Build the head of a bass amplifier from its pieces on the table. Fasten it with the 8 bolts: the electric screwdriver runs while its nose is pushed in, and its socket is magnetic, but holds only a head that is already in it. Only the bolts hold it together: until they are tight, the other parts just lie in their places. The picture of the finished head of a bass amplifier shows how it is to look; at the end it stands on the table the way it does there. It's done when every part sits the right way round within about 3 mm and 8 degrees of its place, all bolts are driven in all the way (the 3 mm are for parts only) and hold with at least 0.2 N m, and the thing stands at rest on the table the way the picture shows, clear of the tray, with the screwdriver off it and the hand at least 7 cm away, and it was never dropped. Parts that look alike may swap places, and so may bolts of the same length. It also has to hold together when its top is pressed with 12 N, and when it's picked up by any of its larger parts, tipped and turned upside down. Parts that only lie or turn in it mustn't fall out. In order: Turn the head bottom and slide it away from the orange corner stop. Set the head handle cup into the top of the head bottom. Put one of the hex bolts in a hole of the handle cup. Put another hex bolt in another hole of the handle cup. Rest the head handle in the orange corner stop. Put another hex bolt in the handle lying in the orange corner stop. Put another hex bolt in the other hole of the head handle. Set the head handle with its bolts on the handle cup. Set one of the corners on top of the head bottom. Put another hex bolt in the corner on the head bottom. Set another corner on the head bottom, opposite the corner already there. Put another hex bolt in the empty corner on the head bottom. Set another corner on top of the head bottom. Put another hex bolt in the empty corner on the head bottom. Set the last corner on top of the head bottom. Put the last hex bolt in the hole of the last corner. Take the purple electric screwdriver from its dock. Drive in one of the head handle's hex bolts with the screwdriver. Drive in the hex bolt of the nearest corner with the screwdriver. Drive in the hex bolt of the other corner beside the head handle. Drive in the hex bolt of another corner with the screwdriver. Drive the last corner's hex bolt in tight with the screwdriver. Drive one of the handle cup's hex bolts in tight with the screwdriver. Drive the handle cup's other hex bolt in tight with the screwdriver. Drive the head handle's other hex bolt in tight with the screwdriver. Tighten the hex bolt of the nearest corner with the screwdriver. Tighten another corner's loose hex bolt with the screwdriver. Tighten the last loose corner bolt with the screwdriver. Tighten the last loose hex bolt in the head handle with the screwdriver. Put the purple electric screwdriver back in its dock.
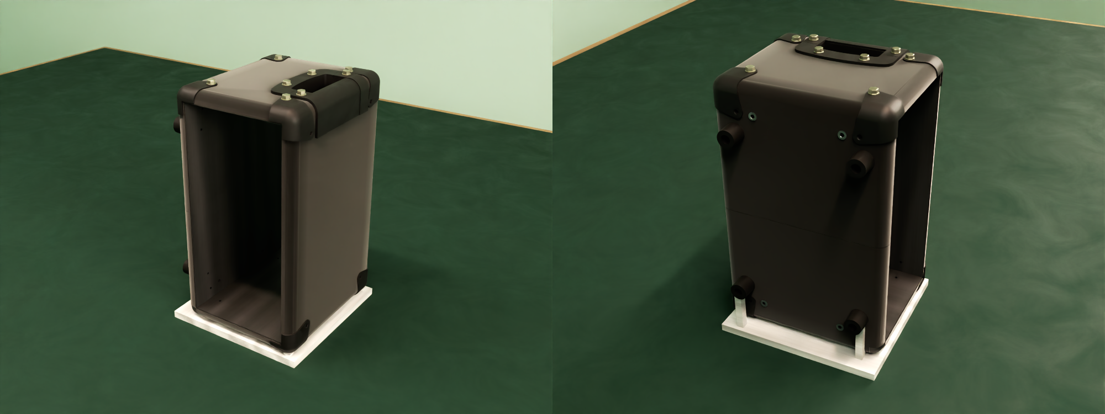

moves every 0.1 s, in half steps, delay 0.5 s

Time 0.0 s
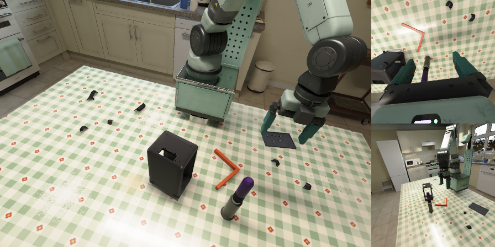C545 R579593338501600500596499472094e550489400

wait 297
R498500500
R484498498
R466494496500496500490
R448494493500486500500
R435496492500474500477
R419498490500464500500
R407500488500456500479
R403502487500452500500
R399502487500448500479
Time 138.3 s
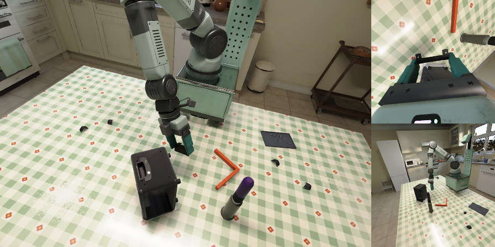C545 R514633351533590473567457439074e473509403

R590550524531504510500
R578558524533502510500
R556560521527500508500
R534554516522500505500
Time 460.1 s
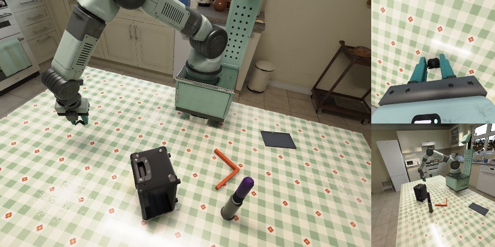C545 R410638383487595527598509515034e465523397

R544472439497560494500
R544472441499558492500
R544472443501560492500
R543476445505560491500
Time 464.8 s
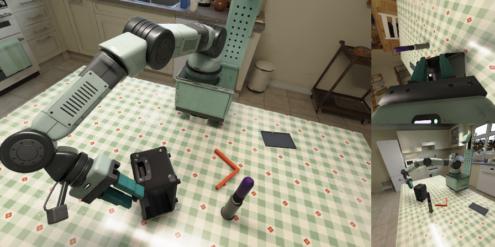C545 R483612298574567493433570474034e484548366

hold
hold
hold
R500502502
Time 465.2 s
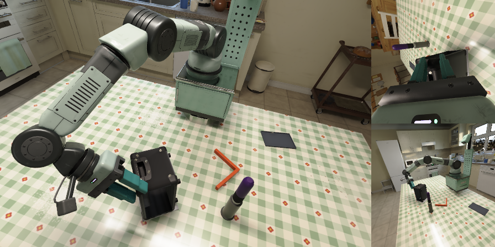C545 R484614302574567493433570474034e485542367

R501506504
R501508504
hold
hold
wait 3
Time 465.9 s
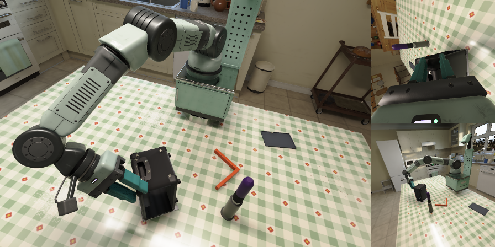C545 R484614302574567493433570474034e485542367

R500502500500500500515
R500502500500500500505
hold
hold
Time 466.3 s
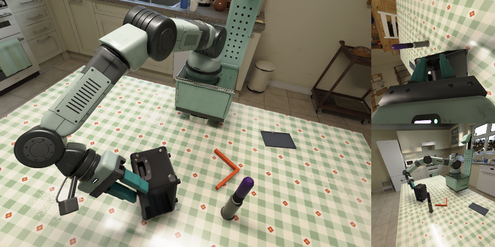C545 R485615302574567493434570474034e485542367

hold
hold
hold
hold
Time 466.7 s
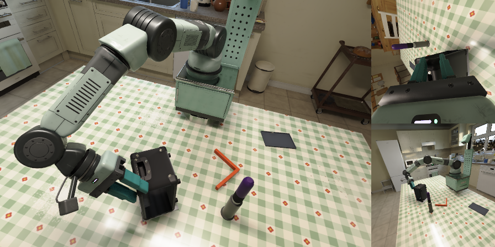C545 R485615302574567493434570474036e485542367

hold
hold
hold
hold
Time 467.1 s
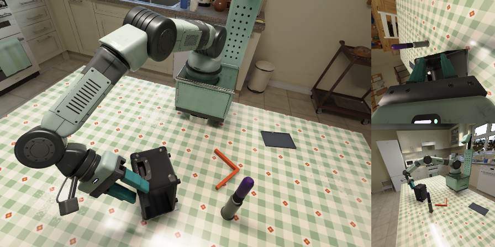C545 R485615302574567493434570474039e485542367

hold
hold
hold
hold
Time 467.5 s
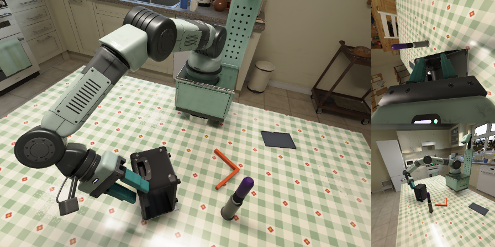C545 R485615302574567493434570474039e485542367

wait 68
R496494498
R489484495500500500487
R481470491
R477458489500502500473
R479460487
R483468488500500500500
R491482493
R496494498
hold
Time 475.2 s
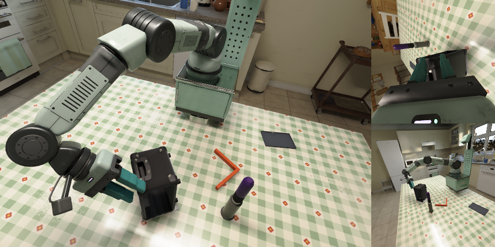C545 R482611301574567493434570474027e484543367

hold
hold
hold
R504500497
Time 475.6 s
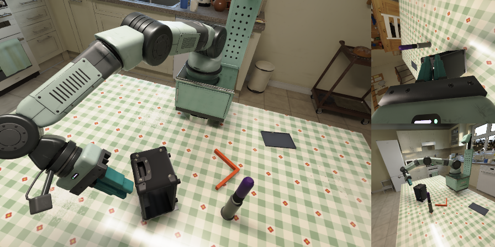C545 R479605299574567493433570474012e482546367

R522500485494498499500
R557502463486496496500
R600502440479492493500
R641504425471490490500e565486468
R680504414465490487500
R706502418465494487500e597474468
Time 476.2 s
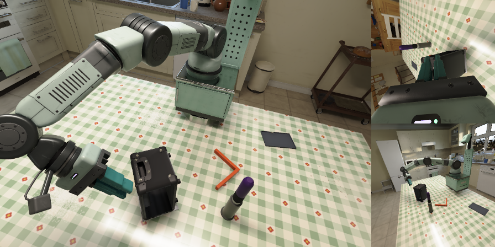C545 R479605299574567493433570475012e482546367

R735502429463494489500
R746508451467496492500e620466479
R755514474472498494500
R740520501478502497500e619470497
